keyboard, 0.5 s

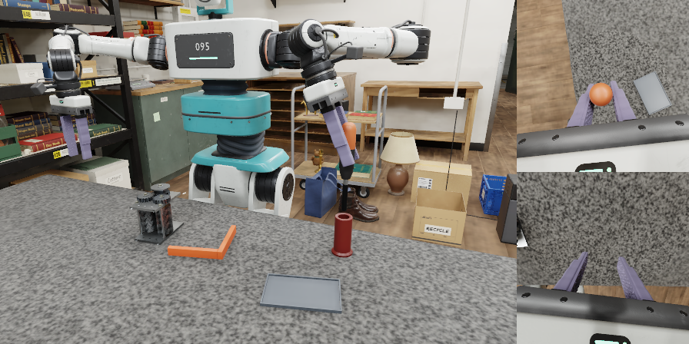R -530 274 1024, 0 100 0, -83 0 55, 60. L 186 221 735, 34 92 -18, -45 0 -89, 31. Base. Camera 451, -1 32 95, 100 3 0

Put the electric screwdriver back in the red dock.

L> a1 f44 x31
